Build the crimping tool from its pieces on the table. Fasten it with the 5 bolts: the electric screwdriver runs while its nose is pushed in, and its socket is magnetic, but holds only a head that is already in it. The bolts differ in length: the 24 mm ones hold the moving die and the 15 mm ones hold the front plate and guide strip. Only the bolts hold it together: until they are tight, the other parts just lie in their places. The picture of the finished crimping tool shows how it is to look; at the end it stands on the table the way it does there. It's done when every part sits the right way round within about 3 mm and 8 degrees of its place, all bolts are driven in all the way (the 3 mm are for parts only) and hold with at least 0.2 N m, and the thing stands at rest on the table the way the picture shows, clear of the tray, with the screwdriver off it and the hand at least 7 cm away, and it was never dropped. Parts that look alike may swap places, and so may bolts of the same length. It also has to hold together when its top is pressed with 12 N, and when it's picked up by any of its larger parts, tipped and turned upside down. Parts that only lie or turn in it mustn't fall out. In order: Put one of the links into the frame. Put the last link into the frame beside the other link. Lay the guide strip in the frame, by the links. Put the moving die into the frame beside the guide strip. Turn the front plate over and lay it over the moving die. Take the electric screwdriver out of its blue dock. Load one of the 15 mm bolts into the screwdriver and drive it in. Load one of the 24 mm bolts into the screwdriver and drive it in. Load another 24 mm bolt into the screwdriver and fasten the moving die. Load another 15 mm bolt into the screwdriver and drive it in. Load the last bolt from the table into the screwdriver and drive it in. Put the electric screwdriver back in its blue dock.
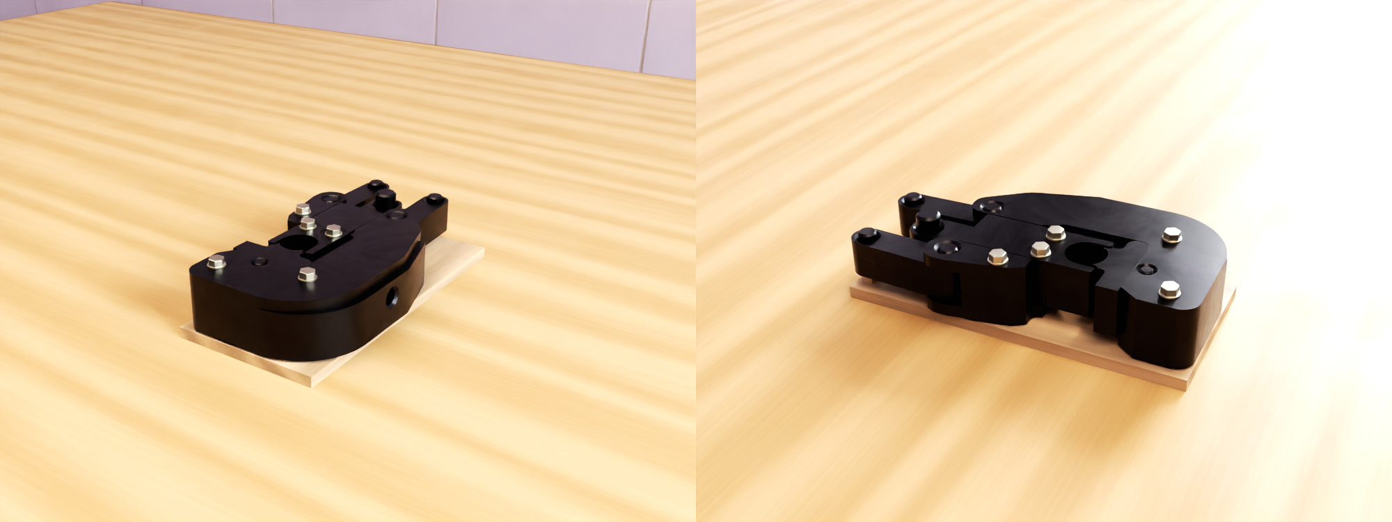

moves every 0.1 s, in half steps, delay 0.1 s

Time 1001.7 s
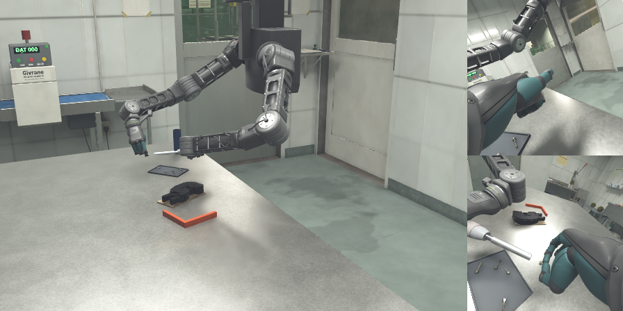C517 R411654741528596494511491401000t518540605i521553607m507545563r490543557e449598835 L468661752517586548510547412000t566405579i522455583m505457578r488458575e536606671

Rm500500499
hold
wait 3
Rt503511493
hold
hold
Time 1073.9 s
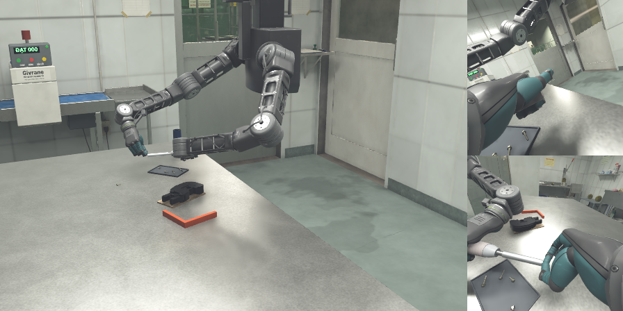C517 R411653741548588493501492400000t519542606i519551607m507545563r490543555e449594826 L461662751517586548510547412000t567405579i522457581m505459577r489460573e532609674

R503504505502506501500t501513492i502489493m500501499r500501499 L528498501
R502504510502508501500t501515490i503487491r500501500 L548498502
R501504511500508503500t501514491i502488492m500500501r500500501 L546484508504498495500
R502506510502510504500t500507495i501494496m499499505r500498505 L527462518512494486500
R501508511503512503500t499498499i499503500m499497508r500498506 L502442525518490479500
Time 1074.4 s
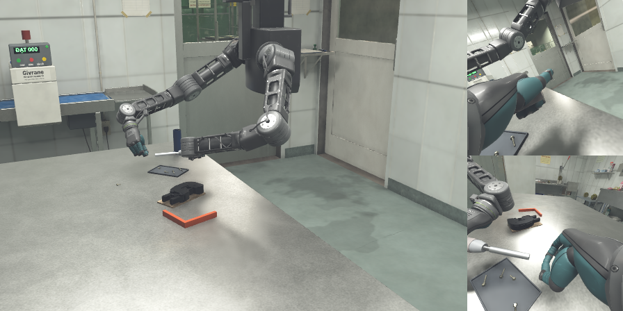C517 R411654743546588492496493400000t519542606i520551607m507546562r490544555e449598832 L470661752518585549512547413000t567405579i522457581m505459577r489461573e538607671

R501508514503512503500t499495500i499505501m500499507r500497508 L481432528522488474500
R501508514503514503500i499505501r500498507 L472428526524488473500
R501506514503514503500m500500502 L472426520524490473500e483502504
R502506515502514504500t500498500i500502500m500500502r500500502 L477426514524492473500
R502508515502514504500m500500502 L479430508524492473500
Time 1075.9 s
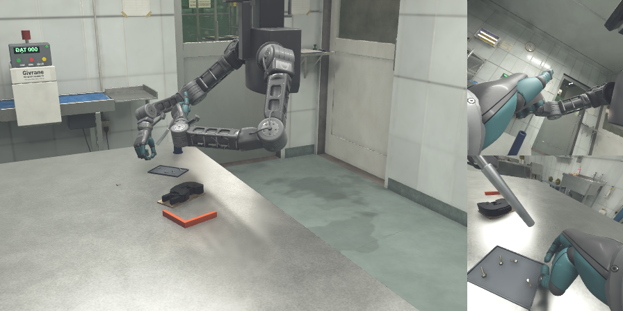C517 R414661755531594485457500410001t518535606i519559608m507544574r490540566e454609861 L458604755547505588571557459000t566405579i522457581m505460576r489461572e538617682

R505508515503514503500e503500527 L496458465528504477500i500500495e517532541
R504508517502514504500 L496462462528506477500m500500495e516532543
R501506517503514505500 L497466458528508477500e515532547
R502508515505512504500 L500468455530508478500i500500495e516530549
R504508514503512503500 L504472453530508478500e518528550
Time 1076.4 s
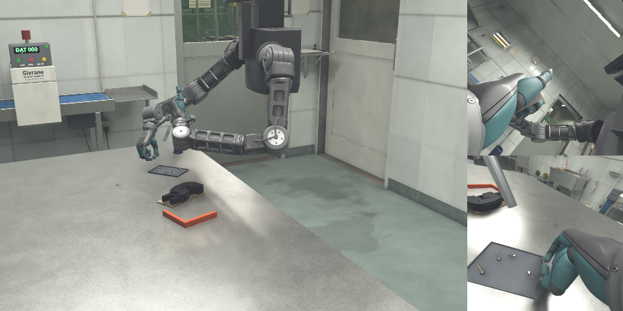C517 R414663758526595483446500416001t518535606i519559608m507544574r490540566e456609867 L457593745549474583581550468000t566405579i521458581m505460576r489461572e541624691

R505506510503512503500 L505478451530508478500m500500495r500500496e516528554
R503506508503510503500 L507482450530510481500i501500495e515526556
R502504507502506501500 L508482448529510482500e512522556
R499504507502506501500 L507486456526508485500m500499495e510518549
R500502506 L508490470519506490500i500500495e509512535
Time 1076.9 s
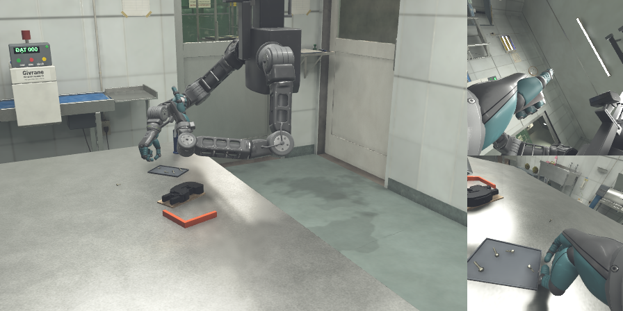C517 R415665761522596483438501421001t518535606i519559608m507544574r490540566e458610870 L459586729546441566588540475000t566405579i522458580m505461575r489462571e546632708

L506494481511504494500
R500500500500502500500
Lr500500496
hold
Li500500495
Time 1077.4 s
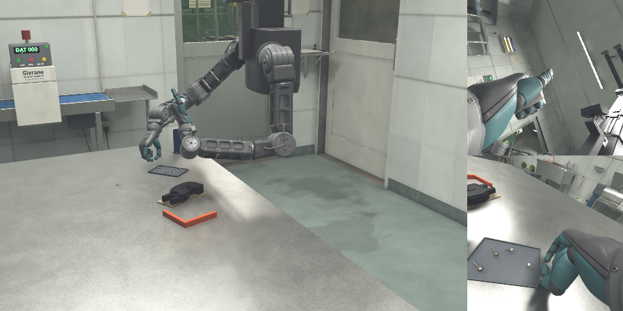C517 R415665762522596483436501423001t518535606i519559608m507544574r490540566e458611871 L460585725544434561589538475000t566405579i521458580m505461575r489462571e547633710

hold
Li500500495m500499495
Lr500499496
hold
Li501500495m501499495
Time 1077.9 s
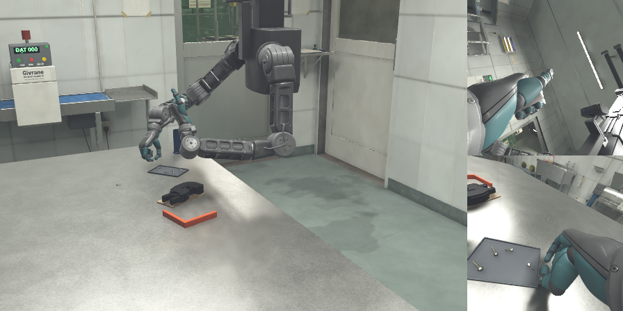C517 R415665762522596483437501423001t518535606i519559608m507544574r490540566e458611871 L460585725545435561589538475000t566405579i521459579m505461575r489463570e547633710

hold
Lr500499496
Li500500495m500499495
hold
Lr500499496
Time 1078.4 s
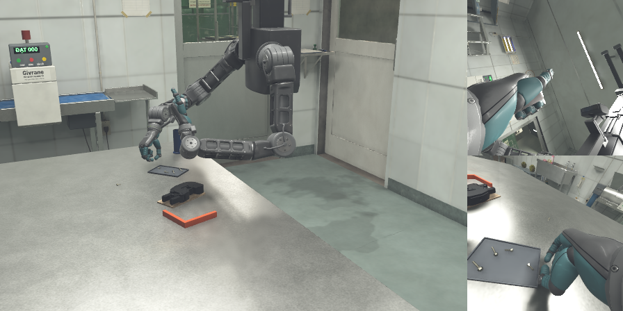C517 R415665762521596483437501423001t518535606i519559608m507544574r490540566e458611871 L460585725545435561589538475000t566405579i522459579m505462574r489463570e547633709

Li500500495m500499495
hold
Lr500499496
Lm500499495
hold
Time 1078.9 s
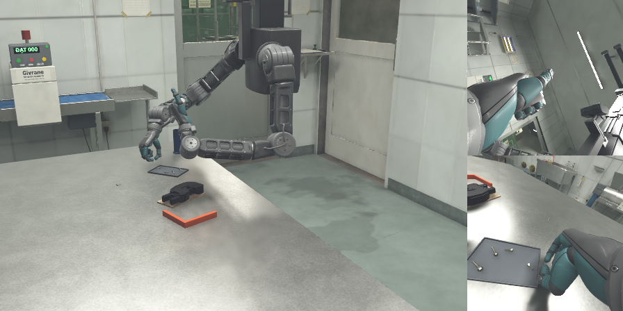C517 R415665762521596483437501423001t518535606i519559608m507544574r490540566e458611871 L460585725545435561589538475000t566405579i521460579m505462574r489463569e547633709

Lr500499496
hold
Li500500495
hold
Lr500499496
Li501500495m500499495
hold
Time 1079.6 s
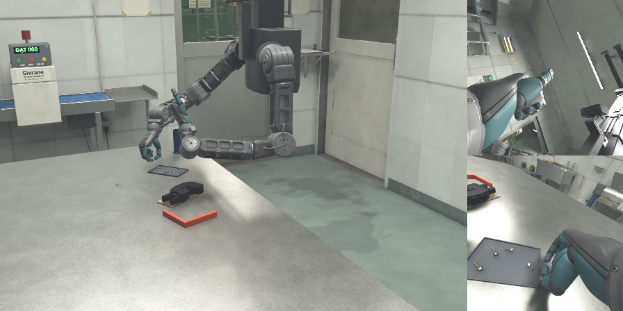C517 R415665762521596483437501423001t518535606i519559608m507544574r490540566e458611871 L460585725545435561589538475000t566405579i521460578m505462573r489464569e547633709

hold
Lr500499496
hold
hold
Li500500495
hold
hold
Lm501499495
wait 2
Lr500499496
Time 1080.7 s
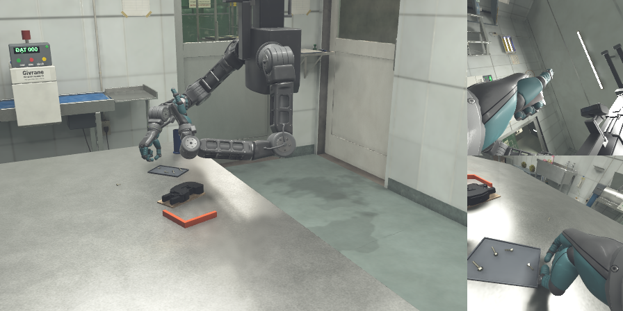C517 R415665762522596483437501423001t518535606i519559608m507544574r490540566e458611871 L460585725545435561589538475000t566405579i521461578m505463573r489464568e547633709

hold
Li500500494m500499495
hold
hold
Lm500499495
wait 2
Lm500499494
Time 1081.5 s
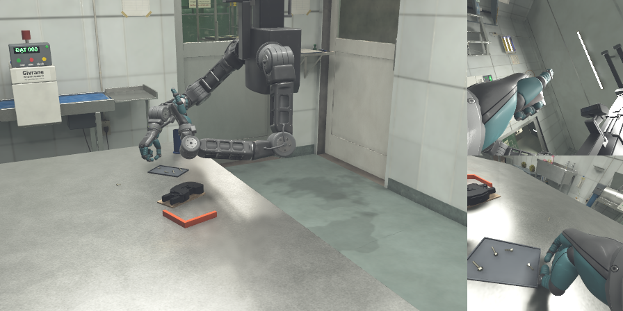C517 R415665762522596483437501423001t518535606i519559608m507544574r490540566e458611871 L460585725545435561589538475000t566405579i521461577m505463572r489465568e547633709

hold
hold
Lr500499496
hold
hold
hold
